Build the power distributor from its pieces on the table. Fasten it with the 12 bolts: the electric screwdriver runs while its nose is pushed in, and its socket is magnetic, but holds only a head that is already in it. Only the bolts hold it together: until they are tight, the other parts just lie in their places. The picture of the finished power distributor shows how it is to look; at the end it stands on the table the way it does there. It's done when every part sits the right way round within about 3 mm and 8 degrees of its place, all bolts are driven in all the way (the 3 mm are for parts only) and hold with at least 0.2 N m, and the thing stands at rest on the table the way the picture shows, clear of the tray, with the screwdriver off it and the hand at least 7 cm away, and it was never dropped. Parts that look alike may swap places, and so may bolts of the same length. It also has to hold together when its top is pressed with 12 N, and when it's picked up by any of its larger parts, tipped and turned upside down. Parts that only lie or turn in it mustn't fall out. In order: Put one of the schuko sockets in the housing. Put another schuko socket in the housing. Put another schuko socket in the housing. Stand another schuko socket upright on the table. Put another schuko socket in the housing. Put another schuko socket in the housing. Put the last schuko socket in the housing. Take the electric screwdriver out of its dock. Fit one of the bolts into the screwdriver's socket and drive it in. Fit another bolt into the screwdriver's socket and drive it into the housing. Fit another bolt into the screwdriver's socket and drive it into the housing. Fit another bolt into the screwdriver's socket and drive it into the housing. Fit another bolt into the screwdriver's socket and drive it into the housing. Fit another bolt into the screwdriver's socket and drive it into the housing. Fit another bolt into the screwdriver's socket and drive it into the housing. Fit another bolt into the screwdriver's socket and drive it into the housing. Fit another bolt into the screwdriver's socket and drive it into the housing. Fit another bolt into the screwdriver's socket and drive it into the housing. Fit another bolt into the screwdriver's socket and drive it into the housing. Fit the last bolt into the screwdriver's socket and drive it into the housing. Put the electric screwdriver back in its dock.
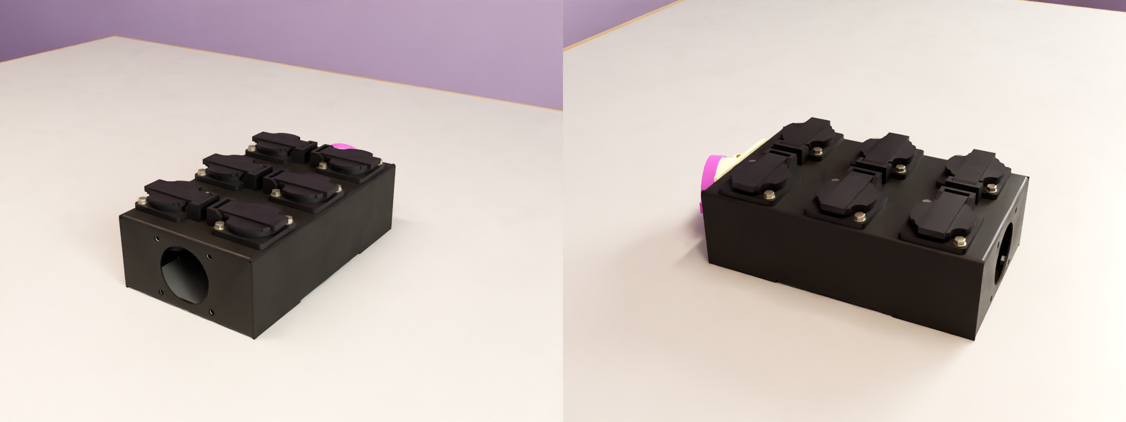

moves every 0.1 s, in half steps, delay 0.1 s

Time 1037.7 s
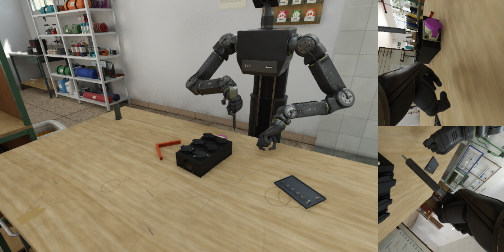C525 R531591475437521425578517439000t530555585i516529561m505526563r493523560l482523559e507589585 L585639459504587452599504515006t515474590i515447591m505464562r492466555l482467550e677597506

R369502525487528510500 L519492381547424513500
R378502523487526510500 L522494379544426519500
R398502521490522510500 L525494377539426526500
R426502518493516508500 L529494379535426531500
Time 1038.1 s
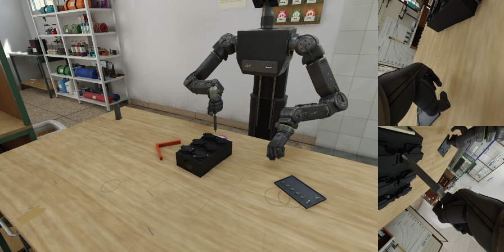C525 R509591478426512434567515427000t530555585i516529561m505526563r493523560l482523559e505588594 L588638439510598480583503556006t515474590i515447591m505464562r492466555l482467550e666599501

R458502511 L532494379534424532500
L535494382532424536500
R497498502500502500500m499512484r498514482 L533496383529424539500
L534498385523424541500
